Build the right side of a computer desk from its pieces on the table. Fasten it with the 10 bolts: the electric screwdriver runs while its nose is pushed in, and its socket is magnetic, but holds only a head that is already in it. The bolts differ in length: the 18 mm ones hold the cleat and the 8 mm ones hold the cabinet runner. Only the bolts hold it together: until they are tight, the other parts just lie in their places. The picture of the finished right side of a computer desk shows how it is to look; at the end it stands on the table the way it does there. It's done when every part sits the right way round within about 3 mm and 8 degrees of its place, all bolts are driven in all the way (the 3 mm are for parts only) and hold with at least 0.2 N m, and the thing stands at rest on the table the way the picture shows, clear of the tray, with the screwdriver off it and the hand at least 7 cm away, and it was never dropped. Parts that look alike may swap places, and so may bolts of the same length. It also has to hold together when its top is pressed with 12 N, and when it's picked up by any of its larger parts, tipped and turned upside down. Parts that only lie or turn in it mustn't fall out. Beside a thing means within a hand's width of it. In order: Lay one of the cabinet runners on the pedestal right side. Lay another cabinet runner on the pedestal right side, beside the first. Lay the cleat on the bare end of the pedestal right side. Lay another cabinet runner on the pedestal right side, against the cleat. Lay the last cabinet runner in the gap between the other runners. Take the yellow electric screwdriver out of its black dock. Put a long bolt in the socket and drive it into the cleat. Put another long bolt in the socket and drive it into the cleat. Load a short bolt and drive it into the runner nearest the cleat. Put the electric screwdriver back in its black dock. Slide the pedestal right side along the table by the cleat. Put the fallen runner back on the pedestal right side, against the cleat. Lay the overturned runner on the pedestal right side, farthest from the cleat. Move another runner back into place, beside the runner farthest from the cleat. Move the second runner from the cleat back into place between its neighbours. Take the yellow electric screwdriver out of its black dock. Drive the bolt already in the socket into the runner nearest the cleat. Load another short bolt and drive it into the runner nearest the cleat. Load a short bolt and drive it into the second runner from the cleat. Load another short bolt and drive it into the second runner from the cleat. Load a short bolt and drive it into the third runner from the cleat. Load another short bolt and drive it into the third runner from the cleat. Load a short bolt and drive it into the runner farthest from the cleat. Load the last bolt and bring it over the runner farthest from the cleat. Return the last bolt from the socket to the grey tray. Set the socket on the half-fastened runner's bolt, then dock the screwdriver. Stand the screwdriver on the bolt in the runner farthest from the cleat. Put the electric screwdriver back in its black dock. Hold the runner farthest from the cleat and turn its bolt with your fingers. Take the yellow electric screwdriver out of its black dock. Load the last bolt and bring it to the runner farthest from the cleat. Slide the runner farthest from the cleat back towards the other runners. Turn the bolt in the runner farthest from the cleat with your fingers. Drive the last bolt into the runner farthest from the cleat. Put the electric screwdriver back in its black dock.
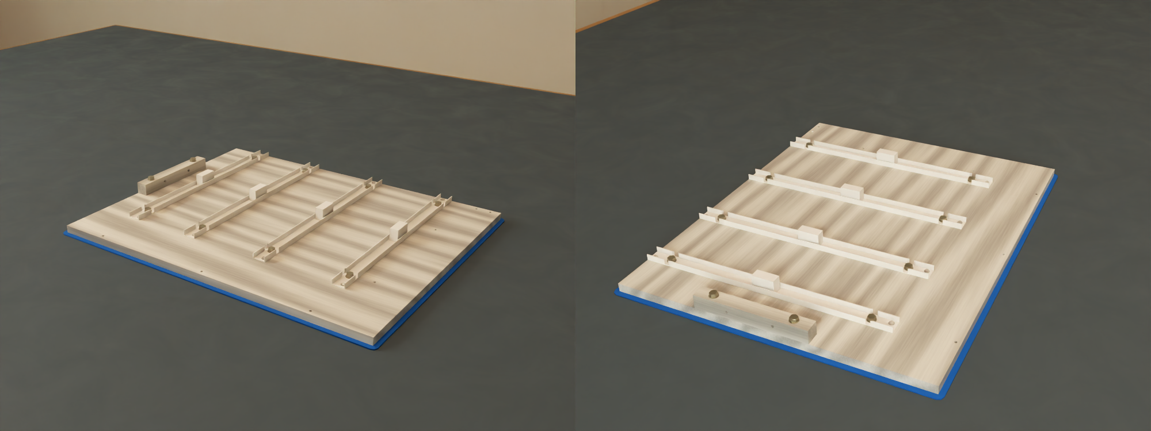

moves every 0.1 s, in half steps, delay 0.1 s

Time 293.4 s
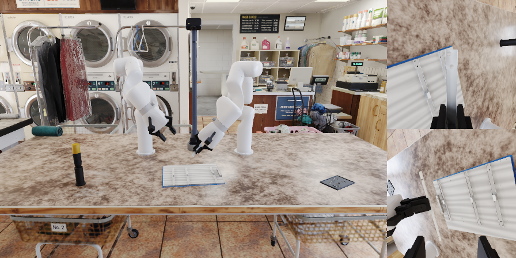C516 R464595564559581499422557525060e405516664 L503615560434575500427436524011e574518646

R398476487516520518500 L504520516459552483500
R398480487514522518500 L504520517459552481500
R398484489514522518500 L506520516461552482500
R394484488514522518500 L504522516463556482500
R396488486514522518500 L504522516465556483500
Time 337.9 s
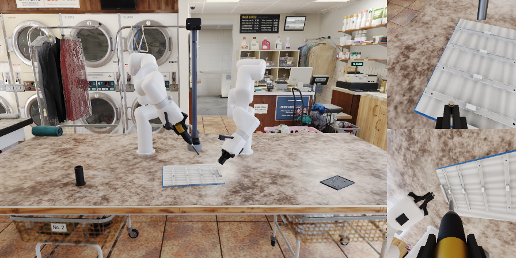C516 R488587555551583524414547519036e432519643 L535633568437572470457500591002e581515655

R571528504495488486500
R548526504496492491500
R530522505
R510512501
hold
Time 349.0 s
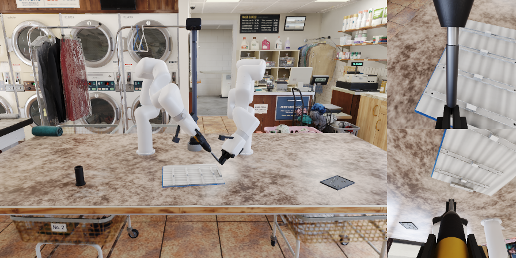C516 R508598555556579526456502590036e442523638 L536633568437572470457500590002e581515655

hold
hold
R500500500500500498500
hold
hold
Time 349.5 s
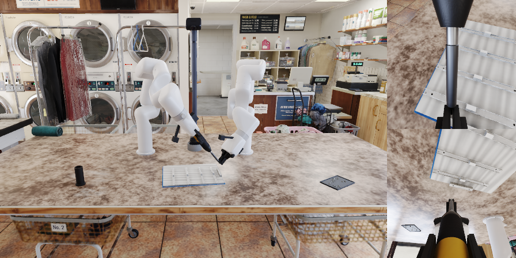C516 R508598555556579526458500591036e442523638 L535633568437572470457500590002e581515655

hold
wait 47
L500500500500502500514
L500500500500502500508
hold
R500498500
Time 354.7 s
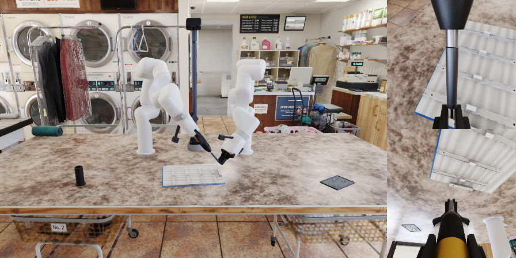C516 R508599555556578526458500591036e442523638 L535633568437572471458500591012e581515655

hold
hold
hold
hold
hold
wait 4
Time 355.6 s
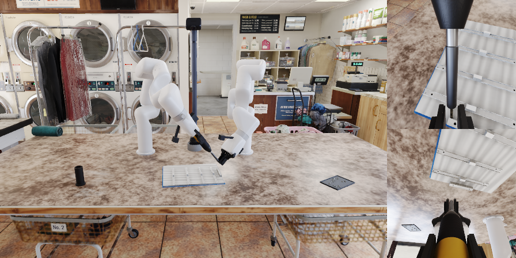C516 R508598555556578526458500591036e442523638 L535633568437572471458500591014e581515655

hold
hold
hold
hold
hold
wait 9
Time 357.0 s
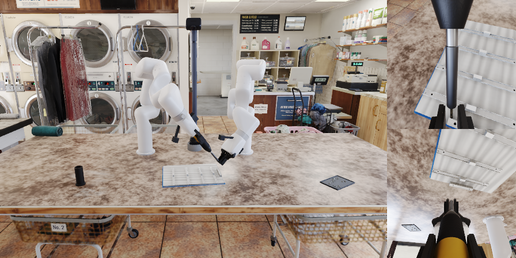C516 R508598555556578526458500591036e442523638 L535633568437572471458500591014e581515655

hold
hold
hold
hold
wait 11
R493488496 L511504507
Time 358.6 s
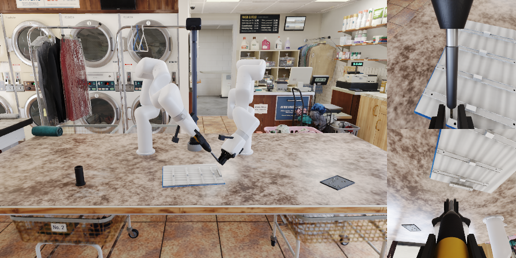C516 R508598555556578526458500591036e442523638 L535633568437572471458500591014e581515655

R485474492 L530508514500498500495
R493470502493496504500 L554506514505494497500
R516480525484488513500 L572502508514492495500
R533490539484484515500 L587500497525486490500
R529496534486488513500 L594500487534480488500
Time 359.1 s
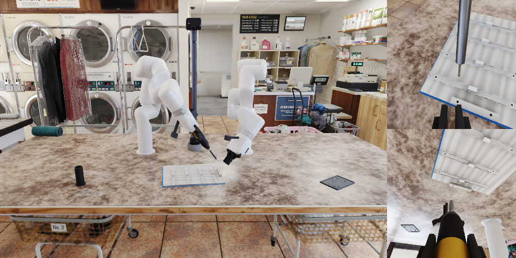C516 R507594557552582524454503589036e440522641 L546634571439574472455497589008e584515658

R522498526487490511500 L587498481534478488500
R530500530486486513500 L576500484530480489500
R536500538485484517500 L564500483523482489500
R539500543483482518500 L557500486519484490500
R542502546482480520500 L564502485521482489500
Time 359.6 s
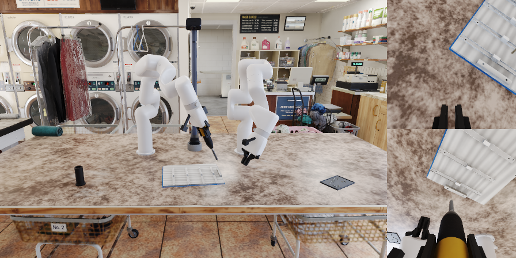C516 R515594566537591517443508582036e440520646 L568634567452586484438479575008e585515656

R542508546484480521500 L581502481526476488500
R544510546484478523500 L594502478528472486500
R542510546484478523500 L602502478529470485500
R540510545486480521500 L603504476529470485500
R534510537489482520500 L601506476527468484500
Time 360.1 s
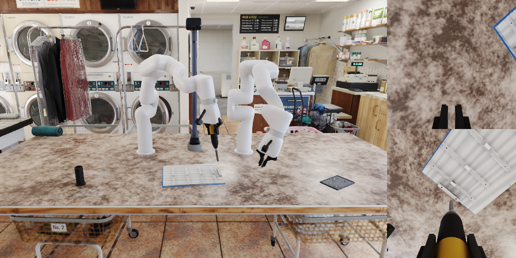C516 R527596578515599507426506567036e444521650 L591634562465593496420472553008e587517647

R528512530492486516500 L599508475523468483500e503520441
R522512526495488511500 L603508475521466483500
R513516514498494508500 L603510476520466485500
R507520504 L600512478518468486500
R501516502 L602514478516466485500
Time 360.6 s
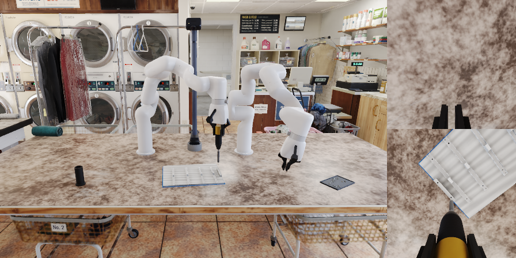C516 R533600585501600501418500558036e451523652 L619637555478597508405477519008e589522631

L602516478514466485500
L603516476512466486500
R500500500 L599516477512466486500
R500500500 L603520476512466486500
L599522477509466490500
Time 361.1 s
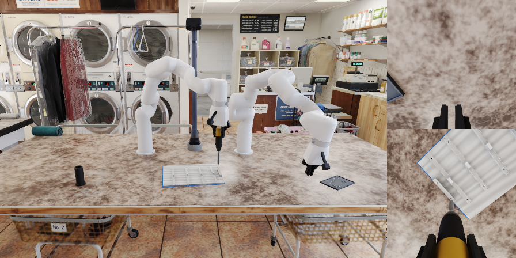C516 R534602586500600501418500558036e451523651 L647641549487598516402490484008e594534614

L594520480506468491500
L579516481504474491500e534556465
L558514484502480492500
L542512490501486496500
L526504496500492498500
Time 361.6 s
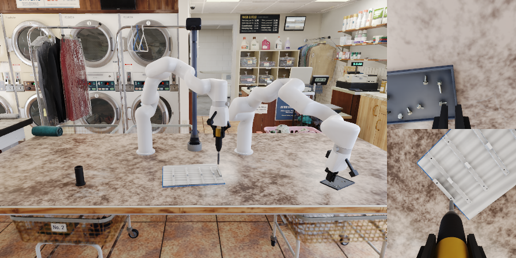C516 R534603586500600501418500558036e452523651 L669646544490598519409499458008e604550604

hold
hold
hold
hold
hold
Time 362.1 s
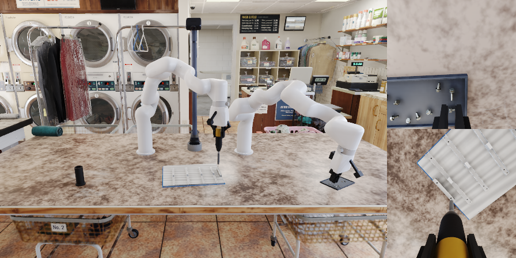C516 R534602586500600501418499558036e452523651 L673646543491598519411500455008e606552603

hold
hold
hold
hold
hold
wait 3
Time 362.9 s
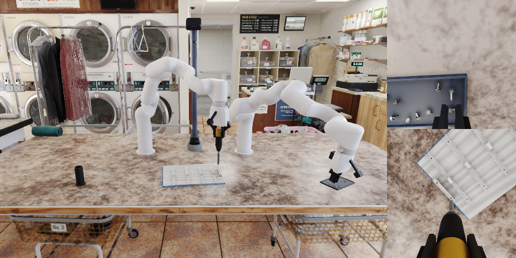C516 R534603586500600501418499558036e452523651 L672646543491598519411500455008e606552603

hold
hold
hold
hold
hold
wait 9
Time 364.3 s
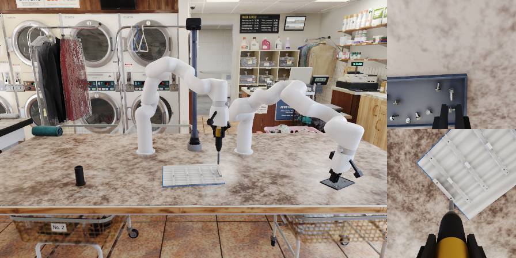C516 R534603586500600501418499558036e452523651 L672646543491598519411500455008e606552603

hold
hold
hold
hold
hold
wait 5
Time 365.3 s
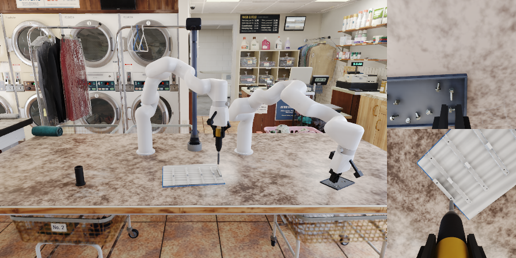C516 R534603586500600501418500558036e452523651 L672646543491598519411500455008e606552603

hold
hold
hold
hold
hold
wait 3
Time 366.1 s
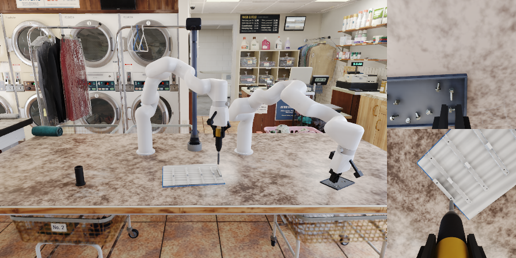C516 R534603586500600501418500558036e452523651 L672646543491598519411500455008e606552603

hold
hold
hold
hold
hold
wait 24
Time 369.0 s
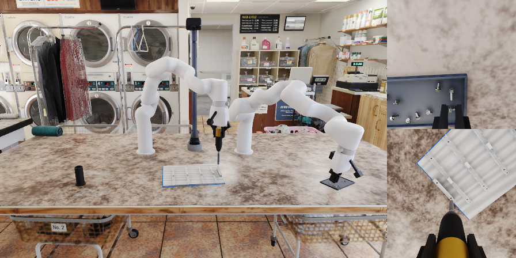C516 R534603586500600501418500558036e452523651 L672646543491598519411500455008e606552603

hold
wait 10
R499500498
R499504496
R499508496
R500508498
